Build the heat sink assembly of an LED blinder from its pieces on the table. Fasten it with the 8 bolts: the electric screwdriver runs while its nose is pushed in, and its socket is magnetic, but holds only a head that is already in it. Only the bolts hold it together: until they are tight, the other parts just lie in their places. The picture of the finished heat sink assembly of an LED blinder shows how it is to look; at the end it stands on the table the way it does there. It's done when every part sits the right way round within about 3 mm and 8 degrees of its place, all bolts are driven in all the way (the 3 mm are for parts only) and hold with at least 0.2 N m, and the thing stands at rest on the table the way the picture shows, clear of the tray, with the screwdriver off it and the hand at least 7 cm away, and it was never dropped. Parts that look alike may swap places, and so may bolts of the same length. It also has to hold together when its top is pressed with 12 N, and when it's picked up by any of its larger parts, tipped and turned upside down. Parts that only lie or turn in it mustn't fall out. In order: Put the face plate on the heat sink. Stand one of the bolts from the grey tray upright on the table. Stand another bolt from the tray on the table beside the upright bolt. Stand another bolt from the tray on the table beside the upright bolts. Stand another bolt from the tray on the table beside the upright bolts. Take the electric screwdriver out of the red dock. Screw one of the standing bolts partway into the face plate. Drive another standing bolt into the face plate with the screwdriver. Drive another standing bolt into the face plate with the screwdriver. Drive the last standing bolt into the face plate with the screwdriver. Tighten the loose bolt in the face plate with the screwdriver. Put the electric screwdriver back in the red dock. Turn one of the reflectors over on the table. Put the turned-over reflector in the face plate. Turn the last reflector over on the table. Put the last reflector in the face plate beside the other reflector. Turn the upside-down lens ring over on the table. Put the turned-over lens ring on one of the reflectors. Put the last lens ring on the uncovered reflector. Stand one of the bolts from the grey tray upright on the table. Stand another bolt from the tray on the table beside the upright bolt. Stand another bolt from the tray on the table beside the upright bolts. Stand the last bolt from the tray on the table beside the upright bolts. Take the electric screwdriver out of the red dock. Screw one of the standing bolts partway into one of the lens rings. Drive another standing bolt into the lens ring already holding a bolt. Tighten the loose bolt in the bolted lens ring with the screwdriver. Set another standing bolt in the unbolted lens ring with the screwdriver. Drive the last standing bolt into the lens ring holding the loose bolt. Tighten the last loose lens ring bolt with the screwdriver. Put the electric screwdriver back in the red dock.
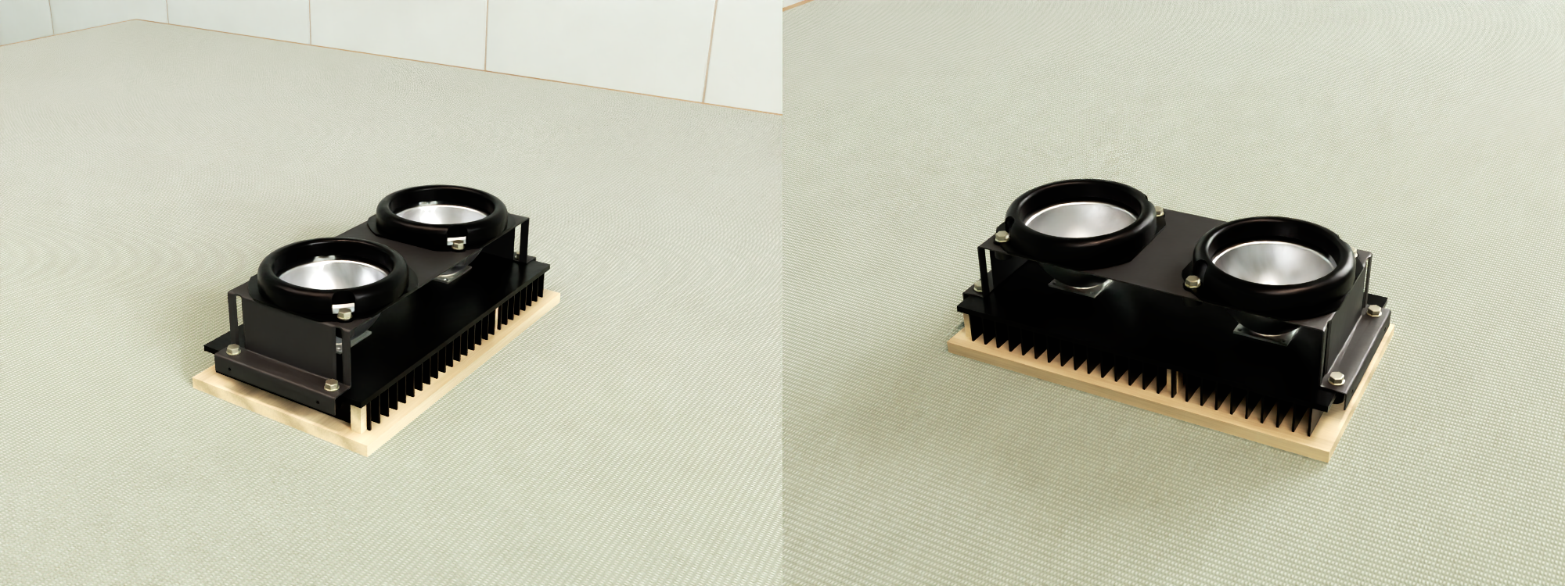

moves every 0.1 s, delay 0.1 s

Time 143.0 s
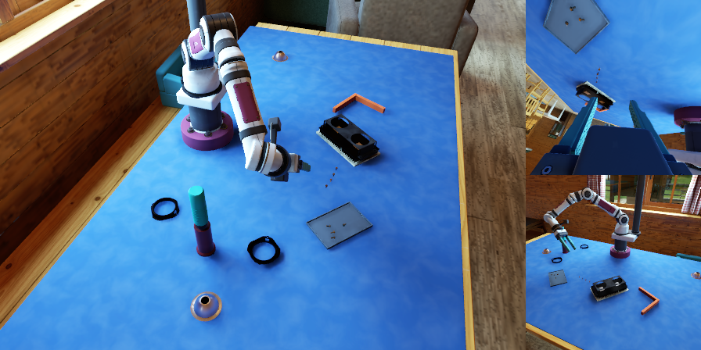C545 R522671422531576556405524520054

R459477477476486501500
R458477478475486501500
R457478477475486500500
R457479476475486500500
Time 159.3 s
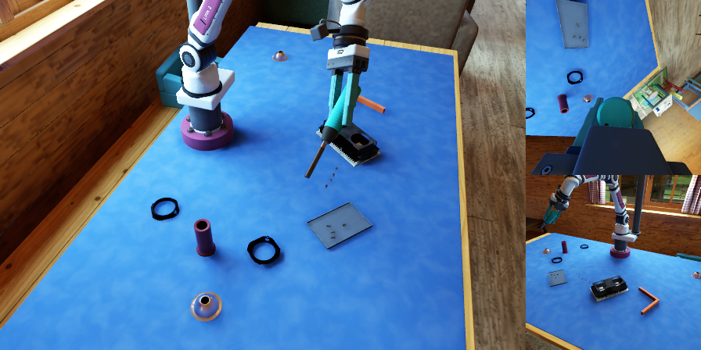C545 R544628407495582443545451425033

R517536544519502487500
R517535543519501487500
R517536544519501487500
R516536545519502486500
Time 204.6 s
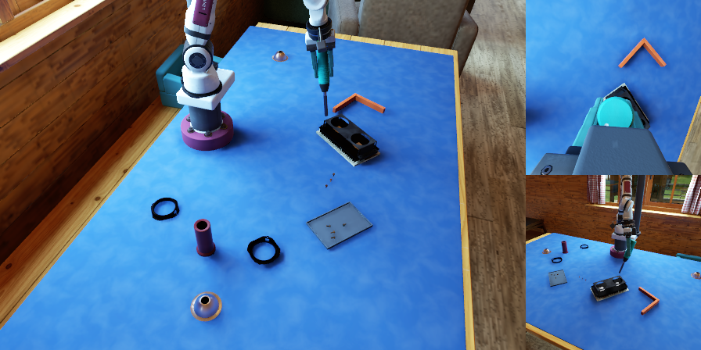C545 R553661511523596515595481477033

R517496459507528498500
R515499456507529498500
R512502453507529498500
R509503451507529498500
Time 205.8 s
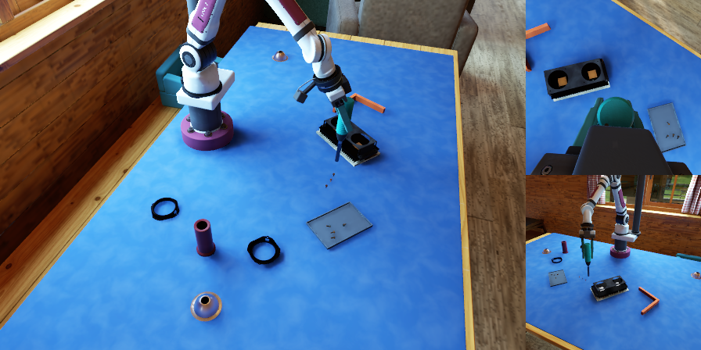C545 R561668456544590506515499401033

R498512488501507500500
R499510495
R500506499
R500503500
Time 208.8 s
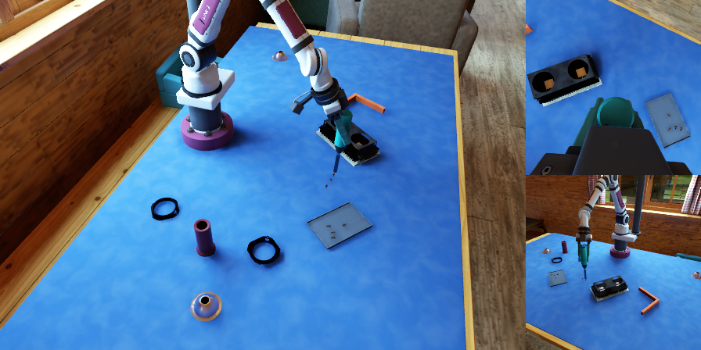C545 R560673452544590504509500400033

R498504500
R499503500
hold
hold
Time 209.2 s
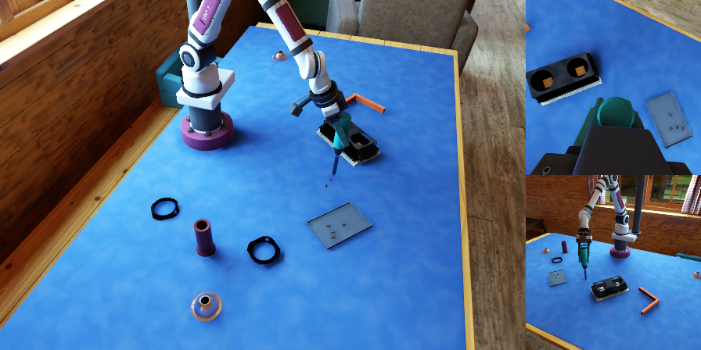C545 R560674452544590504509500400033

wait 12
R499500500
R499501500
R499501499
R500500499
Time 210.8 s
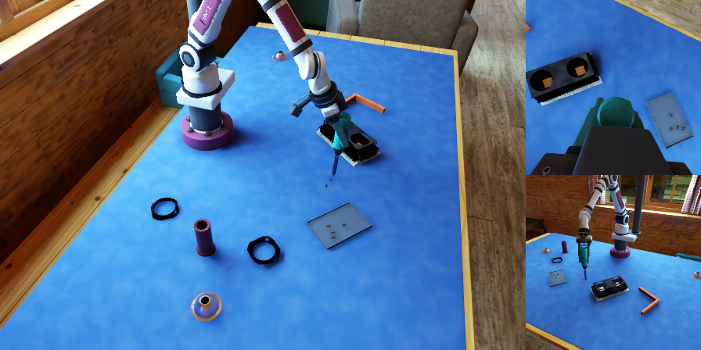C545 R560675452544590504509500400033

hold
R500500500
hold
hold
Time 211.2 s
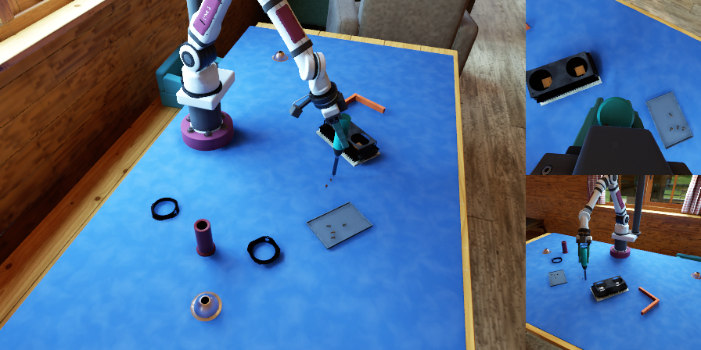C545 R560675452544590504509500400033

hold
hold
R500500500
hold
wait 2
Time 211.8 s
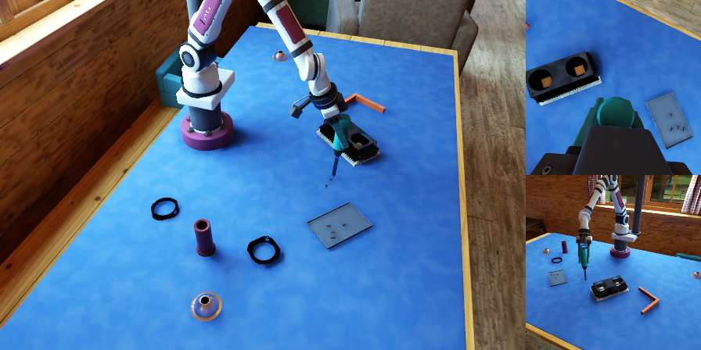C545 R560675452544590504509500400033

hold
hold
hold
hold
hold
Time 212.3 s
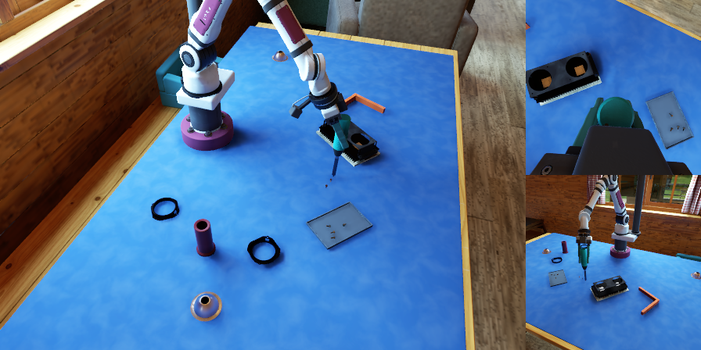C545 R560675452544590504509500400033

hold
hold
hold
hold
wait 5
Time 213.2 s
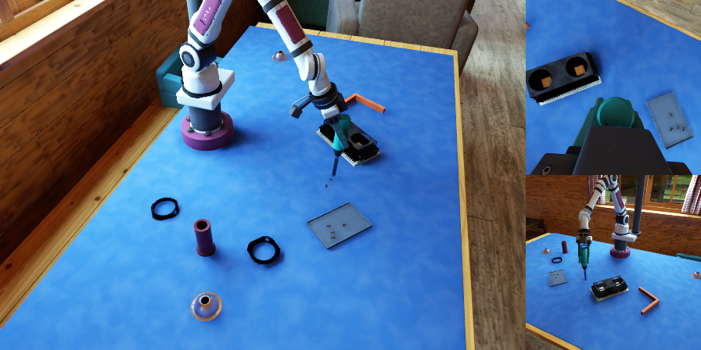C545 R560675452544590504509500400033

R500497500
R499493500
R500487501
R504482503
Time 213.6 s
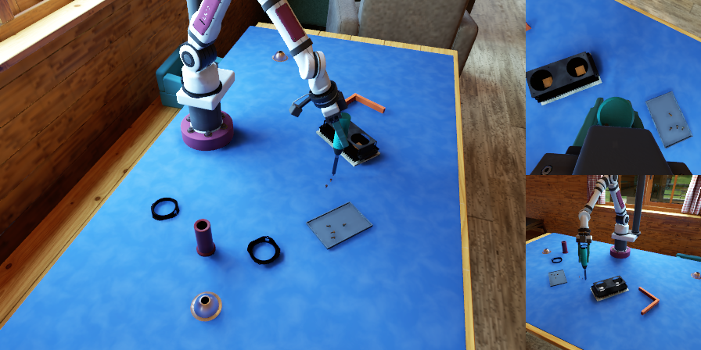C545 R560673452544590504509500400033

R510479506
R517478510
R524479515
R533480521501501499500
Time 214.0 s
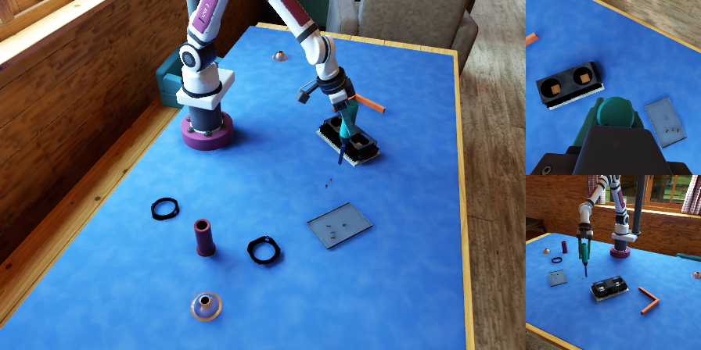C545 R566664456543590503509499400033

R539482525
R543486527
R543492526500500499500
R539499524
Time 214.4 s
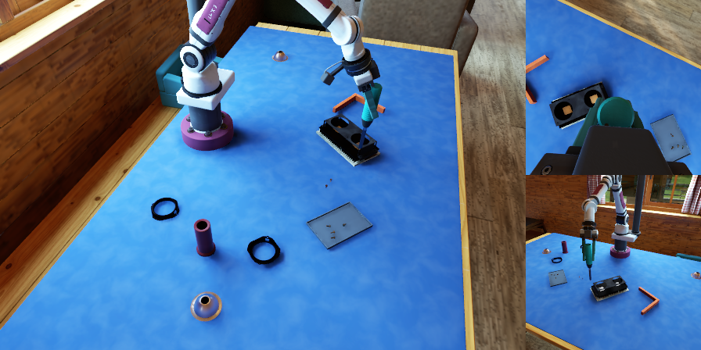C545 R583659467543590503508500400033

R533505521
R523510516
R514514511
R507517506
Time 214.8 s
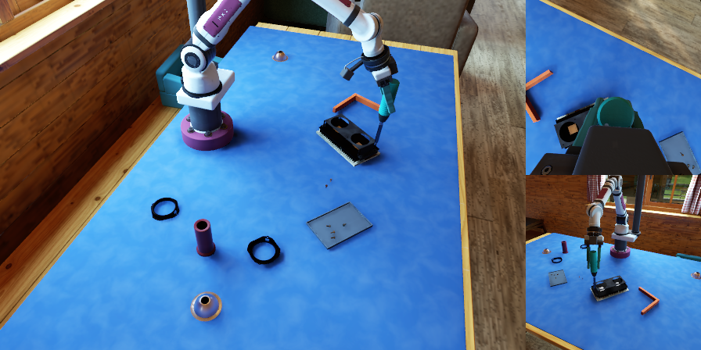C545 R594663474544590503508500400033

R502516503
R499512501
R499506501
hold
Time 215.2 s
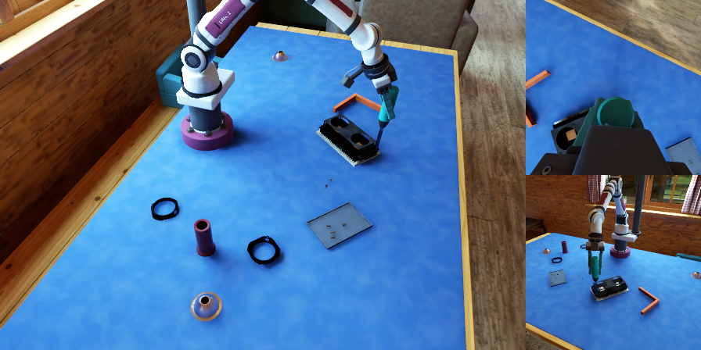C545 R594668475544590503508500400033

R499500500
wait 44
R500500500
hold
R499502500
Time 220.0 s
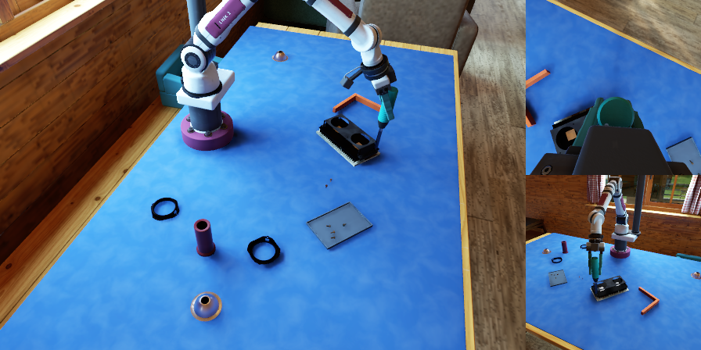C545 R594669475544590503508500400033

R499502501
R500502501
R500502500
hold
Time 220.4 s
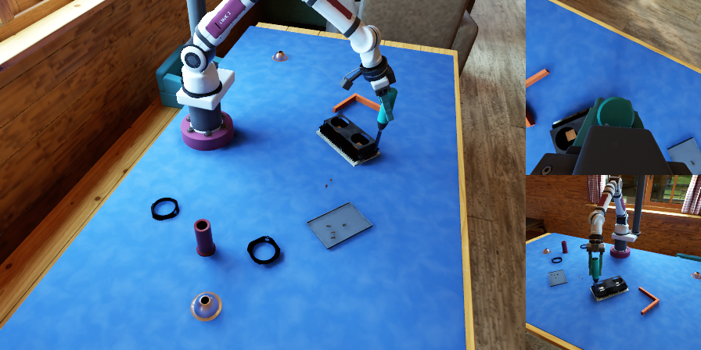C545 R594670475544590503508500400033

R500501500
hold
R500500500
hold
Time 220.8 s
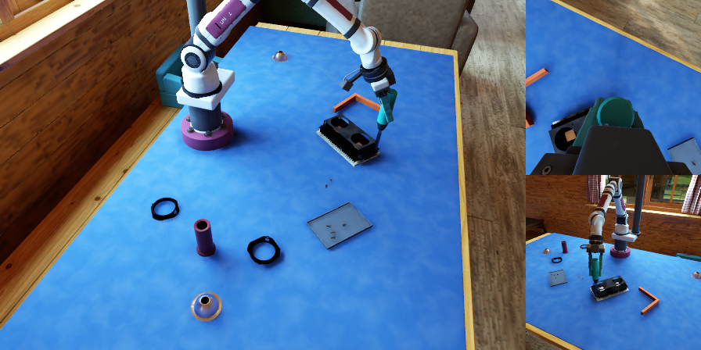C545 R594670475544590503508500400033

hold
hold
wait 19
R501501501
R501502501
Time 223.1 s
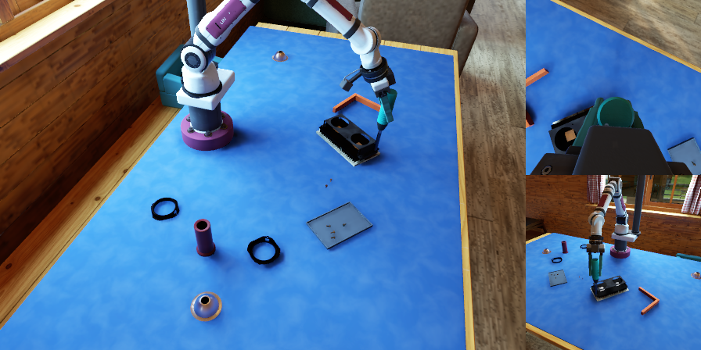C545 R594670475544590503508500400033

R500503501
R500504500
R500504500
hold
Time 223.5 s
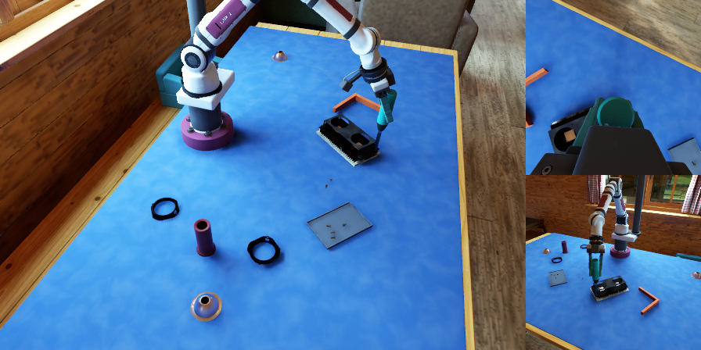C545 R594671475544590503508500400033

hold
hold
hold
R501503500
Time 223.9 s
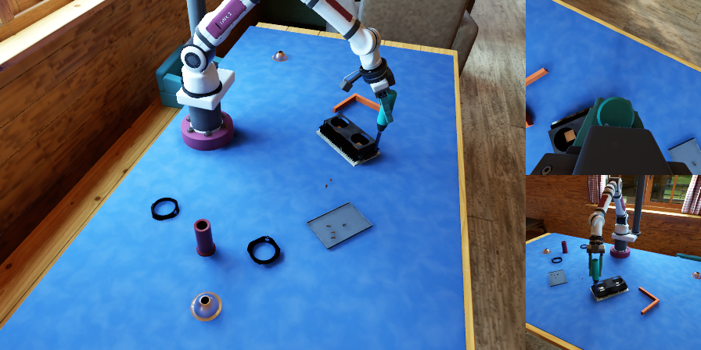C545 R594671475544590503508500400033

hold
hold
R500504500
hold
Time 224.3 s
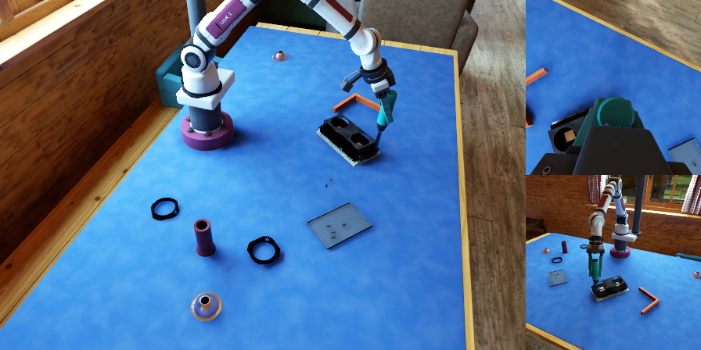C545 R594671475544590503508500400033

hold
hold
hold
hold
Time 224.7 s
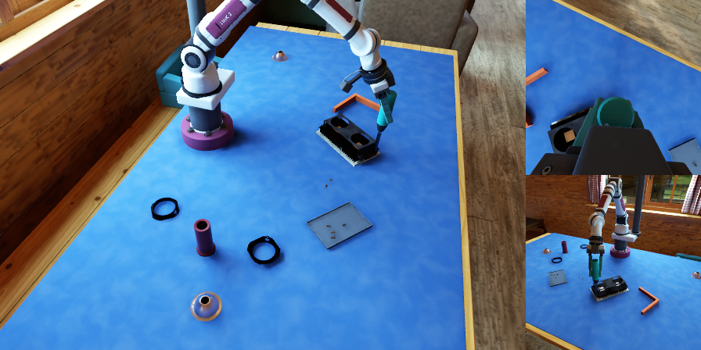C545 R594671475544590503508500400033

hold
hold
hold
R500504501
